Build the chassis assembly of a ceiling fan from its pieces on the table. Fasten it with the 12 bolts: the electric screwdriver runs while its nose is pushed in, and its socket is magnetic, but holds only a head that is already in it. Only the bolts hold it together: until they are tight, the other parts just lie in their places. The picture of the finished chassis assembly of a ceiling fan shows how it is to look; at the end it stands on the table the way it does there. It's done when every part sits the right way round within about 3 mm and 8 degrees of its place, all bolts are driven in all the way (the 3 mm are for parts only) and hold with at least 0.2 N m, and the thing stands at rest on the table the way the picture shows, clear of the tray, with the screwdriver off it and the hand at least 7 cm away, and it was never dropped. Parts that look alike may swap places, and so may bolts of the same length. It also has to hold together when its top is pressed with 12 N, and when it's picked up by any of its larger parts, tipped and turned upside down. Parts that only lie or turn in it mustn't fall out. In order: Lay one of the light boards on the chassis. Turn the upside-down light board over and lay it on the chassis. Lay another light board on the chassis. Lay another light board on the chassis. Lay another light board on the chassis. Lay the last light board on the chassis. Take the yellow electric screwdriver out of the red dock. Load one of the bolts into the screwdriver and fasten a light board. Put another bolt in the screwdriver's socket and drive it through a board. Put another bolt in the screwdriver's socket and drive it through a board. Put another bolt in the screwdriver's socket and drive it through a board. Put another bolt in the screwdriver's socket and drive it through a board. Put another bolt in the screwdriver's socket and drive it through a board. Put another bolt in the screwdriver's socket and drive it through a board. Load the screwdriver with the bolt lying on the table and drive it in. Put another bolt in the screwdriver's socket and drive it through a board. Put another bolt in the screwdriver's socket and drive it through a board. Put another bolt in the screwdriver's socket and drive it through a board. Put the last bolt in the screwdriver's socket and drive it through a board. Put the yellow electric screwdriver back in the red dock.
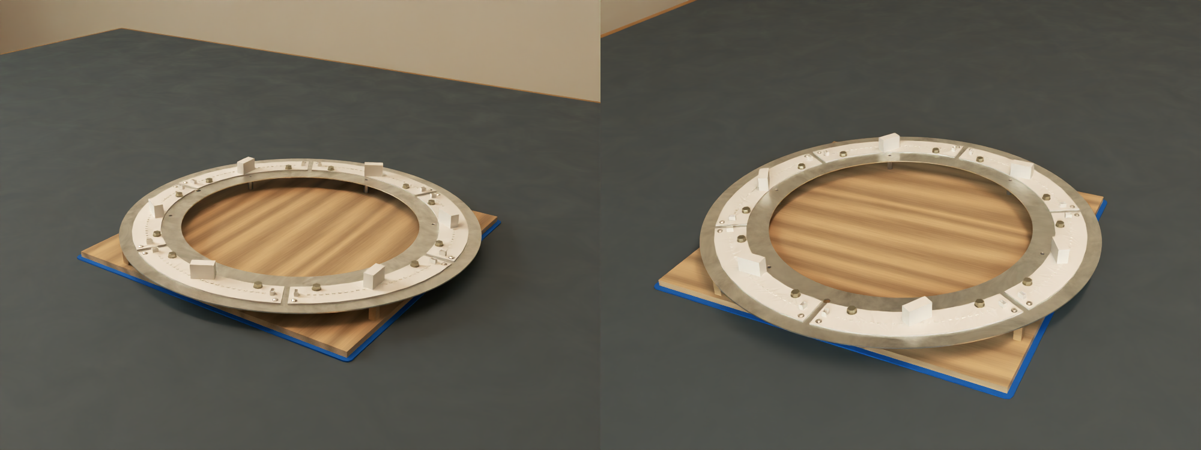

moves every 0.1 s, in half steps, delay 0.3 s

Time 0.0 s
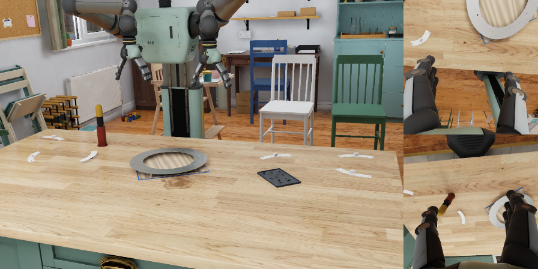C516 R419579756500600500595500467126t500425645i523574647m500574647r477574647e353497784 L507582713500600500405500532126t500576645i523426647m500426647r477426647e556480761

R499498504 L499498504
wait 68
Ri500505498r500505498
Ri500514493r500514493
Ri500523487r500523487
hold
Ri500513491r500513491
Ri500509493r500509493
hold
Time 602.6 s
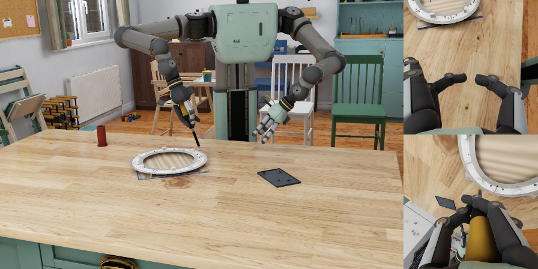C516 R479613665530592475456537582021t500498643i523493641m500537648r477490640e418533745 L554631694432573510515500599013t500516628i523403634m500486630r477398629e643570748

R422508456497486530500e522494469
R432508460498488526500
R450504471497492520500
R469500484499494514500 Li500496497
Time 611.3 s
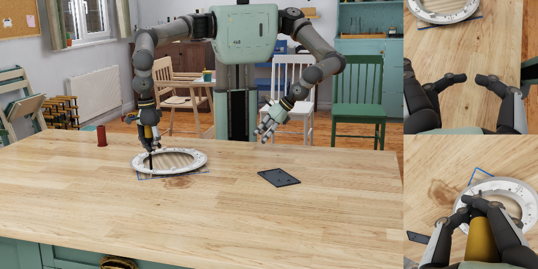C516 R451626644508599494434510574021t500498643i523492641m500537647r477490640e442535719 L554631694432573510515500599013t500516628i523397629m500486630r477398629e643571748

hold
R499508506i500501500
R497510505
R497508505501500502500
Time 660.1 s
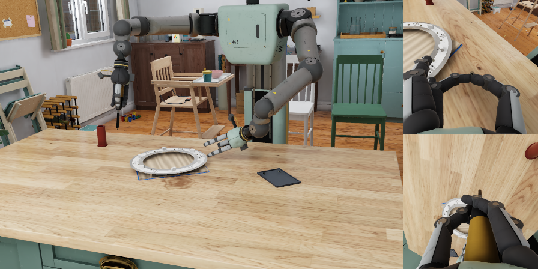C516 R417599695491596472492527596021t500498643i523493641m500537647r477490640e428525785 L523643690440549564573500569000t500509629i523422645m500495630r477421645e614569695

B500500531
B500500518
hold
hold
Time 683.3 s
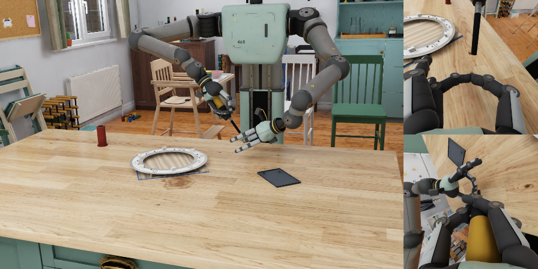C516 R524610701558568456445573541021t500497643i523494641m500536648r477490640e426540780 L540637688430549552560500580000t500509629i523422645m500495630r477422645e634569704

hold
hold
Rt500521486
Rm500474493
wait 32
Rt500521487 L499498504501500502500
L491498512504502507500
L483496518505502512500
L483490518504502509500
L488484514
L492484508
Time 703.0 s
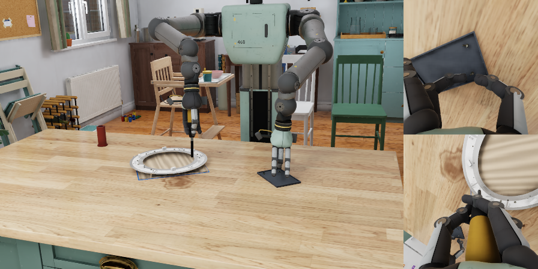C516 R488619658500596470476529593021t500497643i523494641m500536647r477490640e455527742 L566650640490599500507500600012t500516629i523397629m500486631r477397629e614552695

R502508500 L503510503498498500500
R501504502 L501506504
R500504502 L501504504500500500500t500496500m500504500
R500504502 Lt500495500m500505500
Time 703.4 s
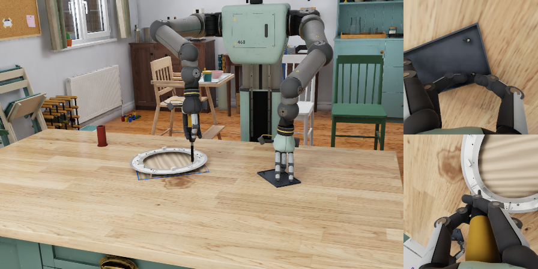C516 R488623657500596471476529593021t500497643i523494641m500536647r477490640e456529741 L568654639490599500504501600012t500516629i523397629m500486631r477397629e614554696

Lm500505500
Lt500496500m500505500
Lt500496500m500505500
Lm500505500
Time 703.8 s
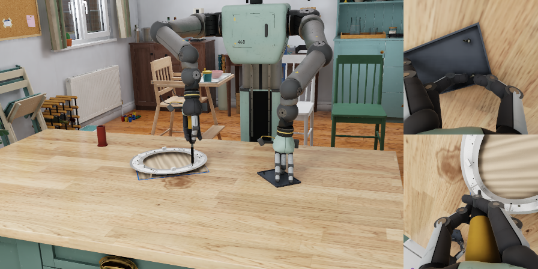C516 R488623657500596470476529593021t500497643i523493641m500536647r477490640e457530741 L567655639490599499504502600005t500513629i523397629m500489631r477397628e614554696

Lt500496500
Lt500501500m500501500
L503500505t500499499i500501501m500504498r500503502
Lt500497498i500505504m500507496r500506505
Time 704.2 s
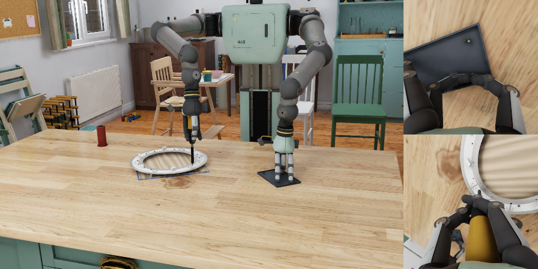C516 R488623657500596470476529593021t500497643i523493641m500536647r477490640e457530741 L567655639490599499504502600000t500509629i523397629m500494631r477397628e614554696

L503496505t500496497i500507506r500506505
L503494505t500495497m500507496r500506505
L503486505i500506505r500506505
L501476504i500506505r500506505
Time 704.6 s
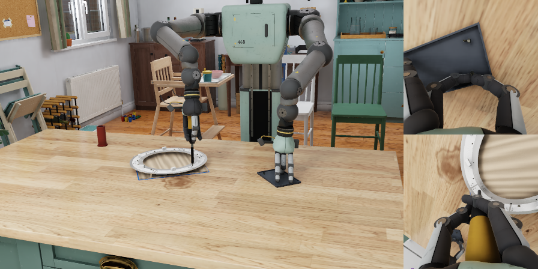C516 R488623657500596470476529593021t500497643i523493641m500536647r477490640e457530741 L567655639490599499504502600000t500509629i523400632m500495631r477398630e614554696

L501470504i500507505r500506505
L501474504r500507504
L501482502r500507504
Li500503502r500507504
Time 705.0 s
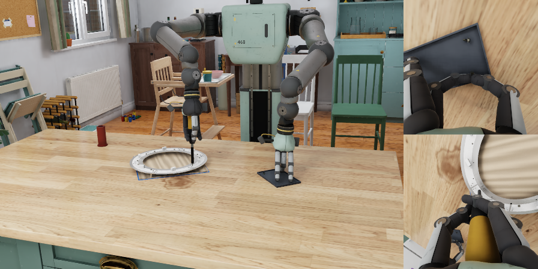C516 R488623657500596471476529593021t500497643i523493641m500536647r477490640e457530741 L568651640490599499504501600000t500509629i523408638m500495631r477406636e616552695

Li500503502r500507504
L501498504r500507504
Lr500507504
Lr500506503
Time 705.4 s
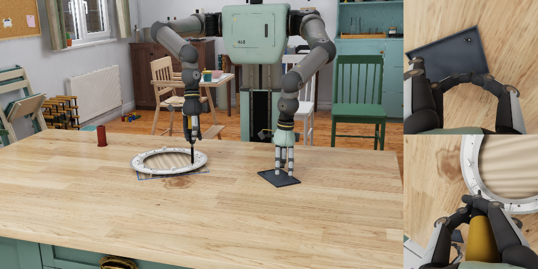C516 R488623657500596471476529593021t500497643i523493641m500536647r477490640e457530741 L568649639490599500504501600000t500509629i523412641m500495630r477414641e617551695

hold
hold
R501500504
R500500506
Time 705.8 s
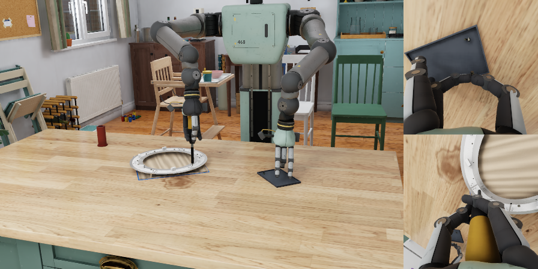C516 R488623657500596471476529593021t500497643i523493641m500536647r477490640e457530741 L568649640490599500504501600000t500509629i523413641m500495630r477421645e617551695

R500500508
R502500509
R502500509
R500498502504500499500
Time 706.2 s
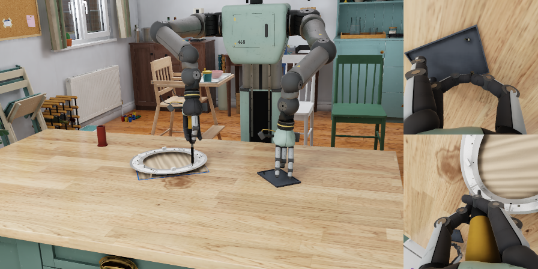C516 R488623657500595470476529593021t500497643i523493641m500536647r477490640e456530741 L568649640490599500504501600000t500509629i523413642m500495630r477422645e617551695

R498496493511500499500
R498496485517500498500
R499498481519500499500
R501500482521500499500
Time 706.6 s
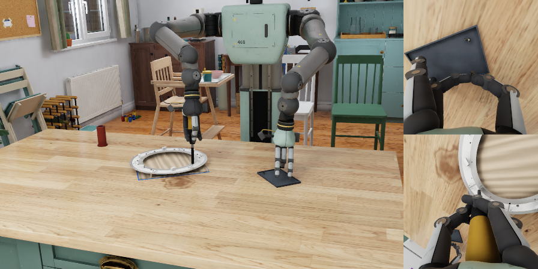C516 R488624657501596473476526594021t500497643i523493641m500536647r477490640e458530740 L568649640490599500504501600000t500509629i523413642m500495630r477422645e617551695

R498500483521500499500
R500496485515500500500
hold
hold
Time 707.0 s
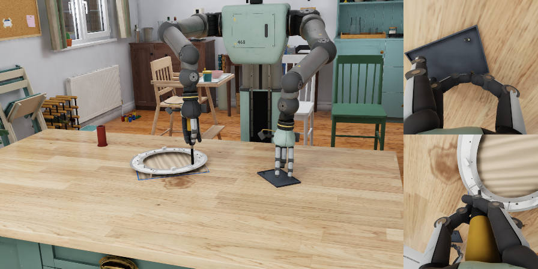C516 R487625653503599488477512596021t500497643i523493641m500536647r477490640e474531732 L568649640490599500504501600000t500509629i523413642m500495630r477422645e617551695

hold
hold
hold
hold
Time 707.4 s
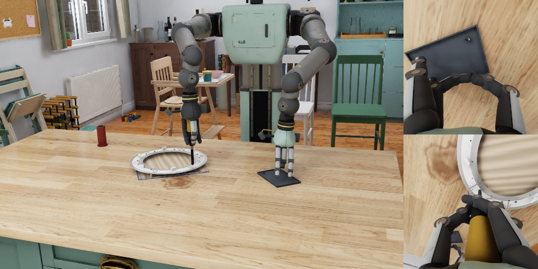C516 R488625651503600491477510597021t500497643i523493641m500536647r477490640e479531730 L568649640490599500504501600000t500509629i523413642m500495630r477422645e617551695

hold
R499498504
R499502504
R501508504
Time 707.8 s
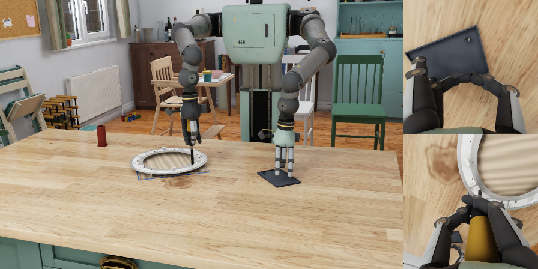C516 R488624651503600491477510597021t500497643i523493641m500536647r477490640e479531730 L568649639490599500504501600000t500509629i523413642m500495630r477422645e617551695

R501512504
R501512504
R501508504i500499500m500472493
R500508506
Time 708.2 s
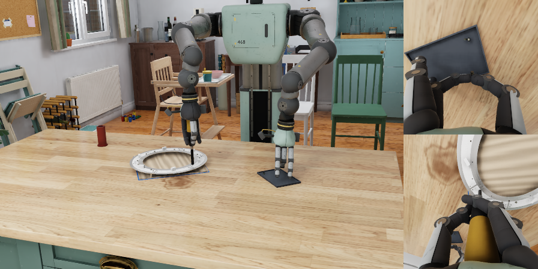C516 R488625651503600491477510597021t500498643i523493641m500536647r477490640e480532729 L568648640490599500504501600000t500509629i523413642m500495630r477422645e617551695

R500510506
R499510506
hold
hold
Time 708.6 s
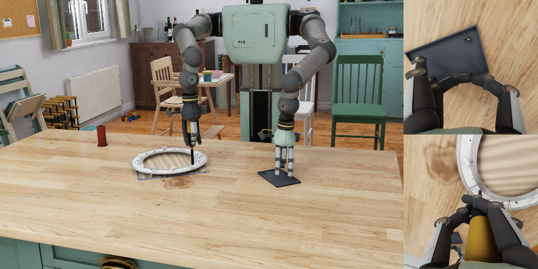C516 R488626651503600491477509597021t500498643i523493641m500536647r477490640e480532730 L568649640490599500504501600000t500509629i523413642m500495630r477422645e617551695

R499510504 Lm500506497
hold
R501510504
Rt500517490i500498499
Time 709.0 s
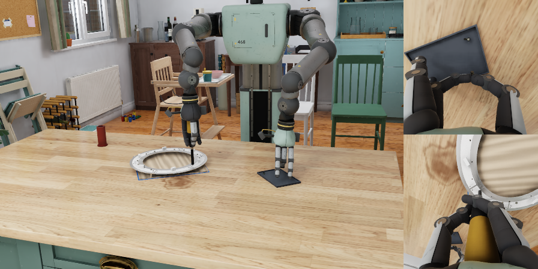C516 R488626651503600491477510597021t500498643i523493641m500536647r477490640e481533729 L568649640490599500504501600000t500509629i523413642m500495630r477422645e617551695

R500510506500500500500
hold
R499512506
R499512506500500500500
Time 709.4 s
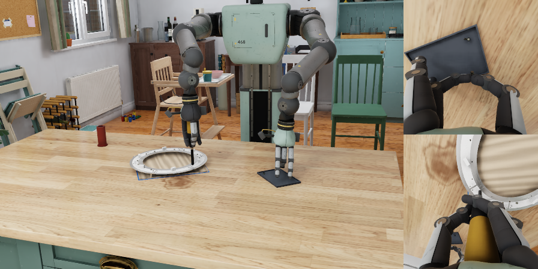C516 R488626651503600491477509597021t500498643i523493641m500536647r477490640e481533729 L568649640490599500504501600000t500509629i523413642m500495631r477422645e617551695

R500510506502500500500
hold
R500512506
R498512508502500500500
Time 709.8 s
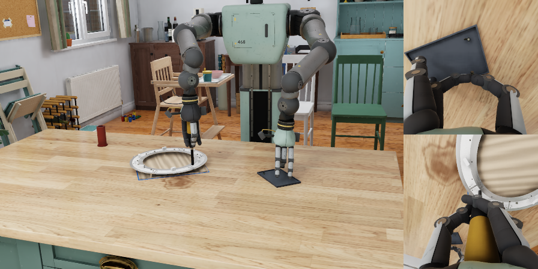C516 R488626651503600492477509597021t500497643i523493641m500536647r477490640e483533729 L568648640490599500504501600000t500509629i523413642m500495631r477422645e617551695

hold
hold
R500510508501500502500
R499512510
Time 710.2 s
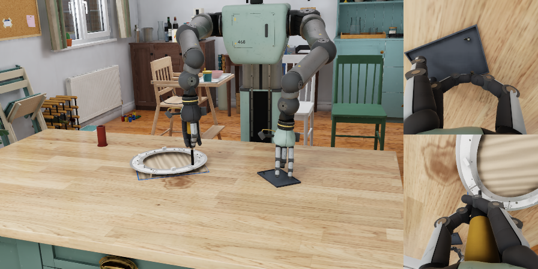C516 R488627651503600493477507597021t500497643i523493641m500536647r477490640e486534728 L568648640490599500504501600000t500509629i523413642m500495631r477422645e617551695

hold
hold
R498510510
Lt500495496
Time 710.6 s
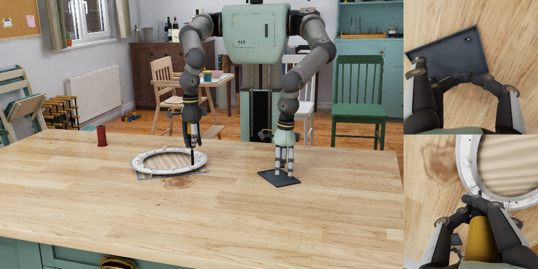C516 R488627651502600493477507597021t500497643i523493641m500536647r477490640e487534728 L568649640490599500504501600000t500509629i523413642m500495631r477422645e617551695

R499510510i500502501
R499512510
Rr500501500
hold
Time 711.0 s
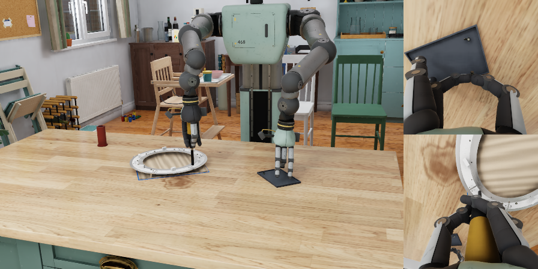C516 R488627651501600493477507597021t500497643i523492641m500536647r477490640e487534728 L568649640490599500504501600000t500509629i523413642m500495631r477422645e617551695

hold
hold
Re506508500
hold
hold
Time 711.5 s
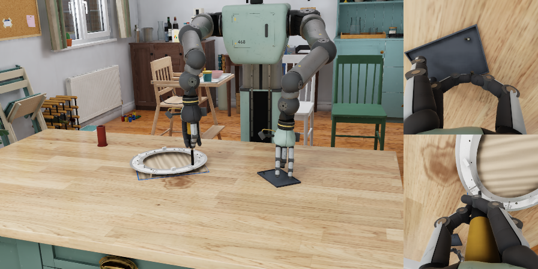C516 R488627651501600493477507597021t500497643i523492641m500536647r477490639e487534728 L568649640490599500504501600000t500509629i523413642m500495631r477422645e617551695

hold
hold
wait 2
Rr500500501
hold
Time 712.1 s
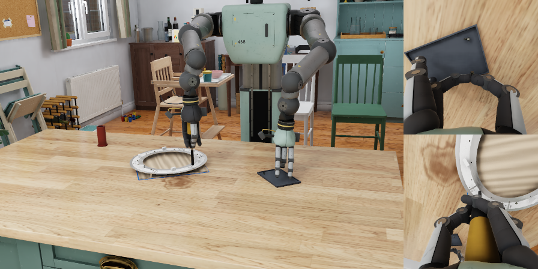C516 R488627651501600493477507597021t500498643i523492641m500536647r477490640e487534728 L568649640490599500504501600000t500509629i523413642m500495631r477422645e617551695

hold
hold
hold
Rr500499499
hold
hold
Rt500518489
hold
Rr500501500
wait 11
Rr500500501
hold
hold
R499510510 L499494504
R499508510r500499499 L497490505
R499502510 L495484513501502502500
R499494510 L493478521503504505500m500505498
R504486516500498498500 L488476532508508510500
R508476525498494493500 L480476545512514517500
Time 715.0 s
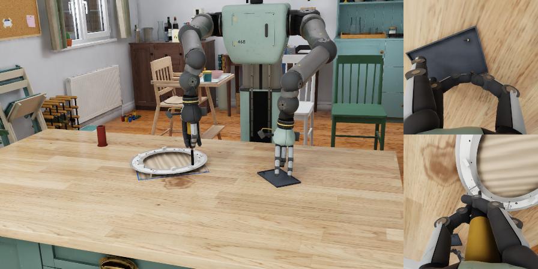C516 R488626651501600493477507597021t500497643i523492641m500536647r477490640e486533728 L567646641488599501505500600000t500509629i523413642m500495631r477422645e618550695

R519466540493488488500 L476482554516518525500t500496497i500499499m500503499r500498499
R528462554487482484500 L474490562519522530500i500497498r500495497
R534468560484478482500e391502557 L472496563518524534500i500496497r500493496
R541472568481474477500 L471500565519526538500i500498498r500493496e519522507
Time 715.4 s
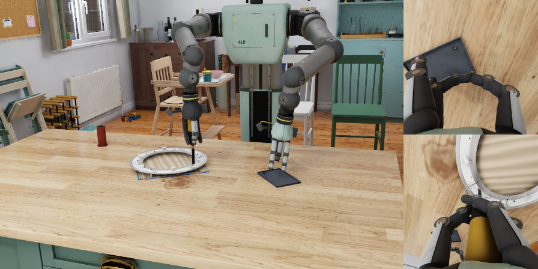C516 R490623654506599491473510596021t500497643i523492641m500536647r477490640e473529732 L563643649478597510514493599000t500509629i523413642m500495631r477422645e626551695

R549476576476470473500 L468502568520526544500i500498499r500495497
R554472582471468474500 L466502570517526548500i500501500r500496498
R556474588469468476500r500501501 L467504574516526550500
R558474589465470475500 L467502572515522547500i500499499
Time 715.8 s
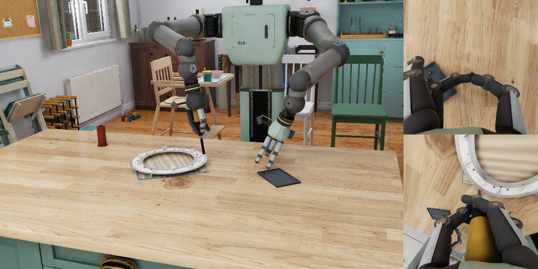C516 R500616670527594477457533584021t500497643i523493641m500536647r477490640e448530748 L555642665453582531539487591000t500509629i523409639m500495631r477415641e632556697

R559476591463470474500 L466500570513518547500i500501500
R558476587463470476500r500500499 L466492562511514540500
R556480580464474481500r500499499 L468484552509512531500
R548486562471480484500 L472480538504506517500
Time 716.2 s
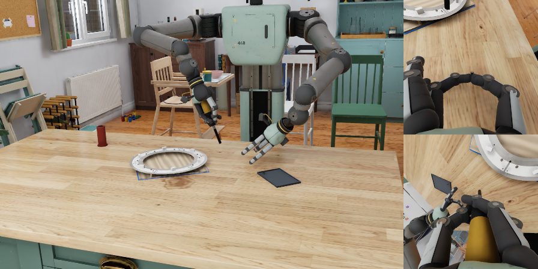C516 R511611687546581464449557564021t500498643i523493641m500536647r477490640e431536769 L548642678436562546554494584000t500509629i523411639m500495631r477412640e634564701

R541494543476486488500r500500501 L479480528502502509500
R529500524485492492500 L487484517
R516504510493496496500 L491488510501500502500
R507500504i500501501r500500499
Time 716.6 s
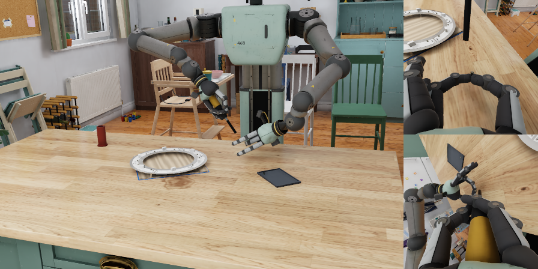C516 R522608700560566455449575541021t500498643i523493641m500536647r477490640e425543783 L541638687430549552560500580000t500509629i523413640m500495631r477412640e635568703

Rr500499499
hold
R501498502
Rr500501500
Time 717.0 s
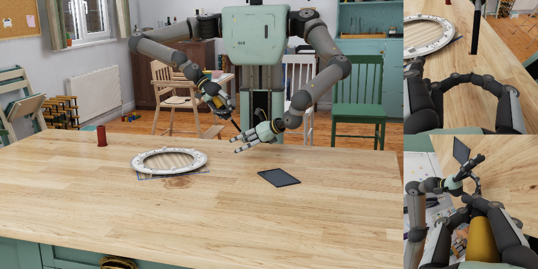C516 R524609701562563454449578538021t500498643i523493641m500536647r477490640e425544784 L540637688430548552560500580000t500508629i523413640m500495631r477412640e636569703

L501498502
hold
hold
Ri500500499
hold
hold
Ri500501501m500472492
hold
Rr500500501
hold
hold
hold
Rr500499499
hold
hold
hold
Rr500501500
hold
hold
hold
Ri500499500
Rr500500501
hold
hold
hold
Rr500499499
hold
hold
hold
Rr500501500
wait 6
Ri500499499r500500501
hold
hold
hold
L499492506498502501500
Rr500499499 L493486511
Ri500501500 L488482514
L488480514e496492499
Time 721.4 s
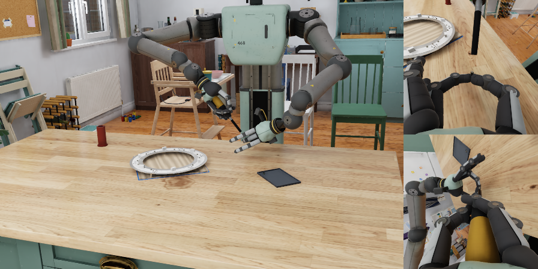C516 R524609701562563454449578538021t500498643i523492641m500537647r477490641e425544784 L540637688430548552560500580000t500508629i523413640m500495631r477412640e636569703

L491482510
L494488509
Rr500501500 L496492509
L497490505
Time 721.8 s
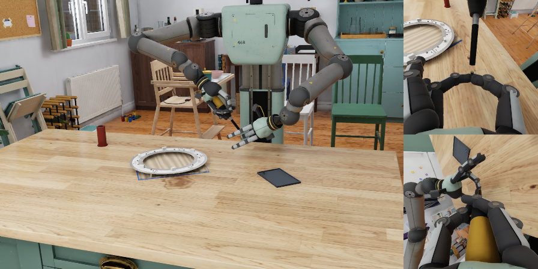C516 R524609701563563454449578538021t500498643i523493641m500537647r477490640e425543784 L537633690430549552560501580000t500508629i523413640m500495631r477412640e637568704

L497492503
L497492503
L499494506
L499496506
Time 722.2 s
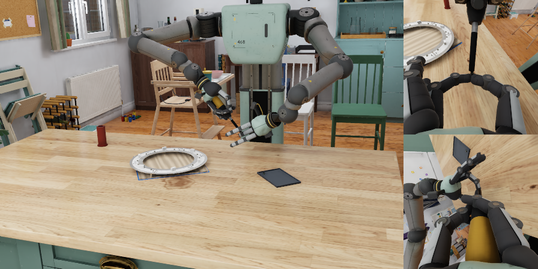C516 R524609701563563454449578538021t500498643i523493641m500537647r477490640e425544784 L536632691430549552560501580000t500508629i523413640m500495631r477412640e637568704

L499500504
L497500503
R500498498507508496500 L499498504494500492500i500499500
R499498496516520487500m500471492 L501496502486500482500t500497497
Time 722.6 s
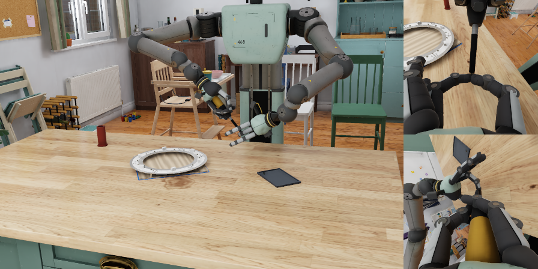C516 R524609701563563454449578538021t500498643i523493641m500537647r477490640e425543784 L536631692430548552560501580000t500509629i523413640m500495631r477412640e637568704

R499498496520526485500 L501494502482500475500
R499498498520526485500 L501494502480500474500
R497498497521528483500 L501494502481500477500
R497500495523532481500 L501494502486500482500
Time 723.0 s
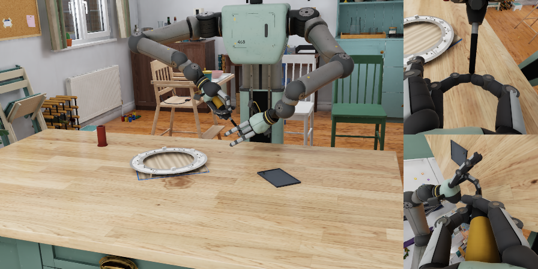C516 R524609700562563453460576551021t500498643i523493641m500537647r477490640e425544784 L536632692436560548560500580000t500509629i523412640m500495631r477412640e638566703

R497500497526534480500 L501496502492500490500
R497500497528536480500
R494502499530538479500 Lt500496497i500501500m500504498
R494502499531540477500 Li500503501m500505498r500502501
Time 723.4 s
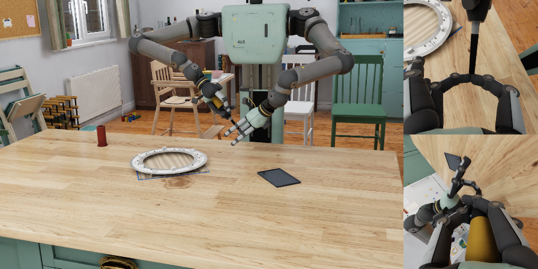C516 R523609699560563451484569570021t500498643i523493641m500537647r477490640e425545785 L536631691445573541560501580000t500509628i523412640m500495631r477412640e637563701

R494502500531540477500 L501498502t500495497i500504502m500506497r500504502
R496500501531540477500 Li500506503r500506503
R496500501528538478500e501498494 Lm500507496r500506503
R498500501528536478500i500500501 Li500505503r500505503
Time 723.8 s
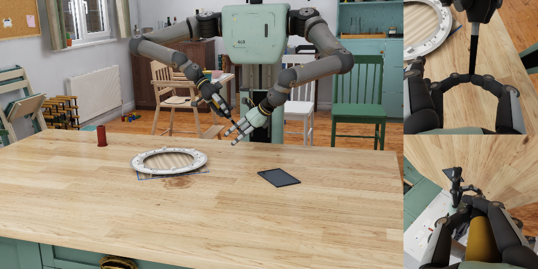C516 R521610698555565449522548585021t500498643i523493641m500537647r477490640e426547785 L536631691445573541560501580000t500508628i523415641m500494631r477415641e637563701

R498500501518524486500 Lt500497499i500504502m500509495r500504502
R500498502508510494500
Lr500502501
Ri500499499 Lt500496498m500508495
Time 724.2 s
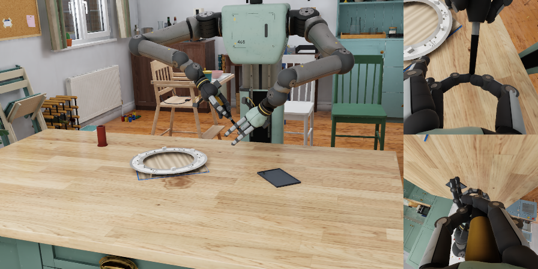C516 R520611699553567448545530584021t500498643i523493641m500537647r477490640e426547785 L536631691445573541560501580000t500507628i523421644m500495631r477421644e637563701

hold
hold
Li500501501
hold
hold
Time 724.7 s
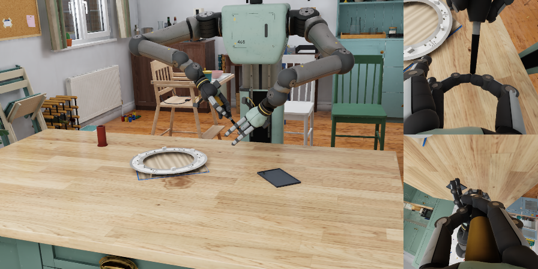C516 R520611699553568449545529585021t500498643i523493641m500537647r477490640e426547785 L536631691445573541560501580000t500507628i523422645m500496631r477422645e637563701

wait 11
Lt500497498i500498499m500507495r500499499
Lt500501499i500489494m500501497r500490495
Lt500506500i500481489m500493499r500481489
Lt500508501i500484490m500490500r500482489
Lt500508502i500487491m500491501r500487491
Li500491493r500491493
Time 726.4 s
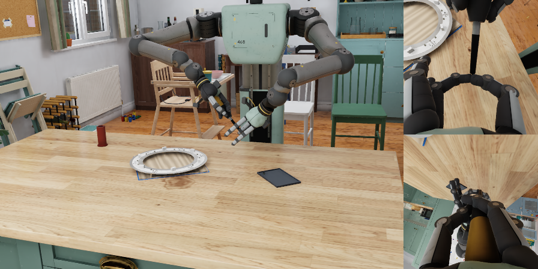C516 R520611698553567449545529584021t500498643i523493641m500537647r477490640e426547785 L536631691445573541560501580000t500508627i523413641m500494630r477413641e637563701

Li500493494r500494495
Lt500501500
hold
R499494506 Li500497497r500498498
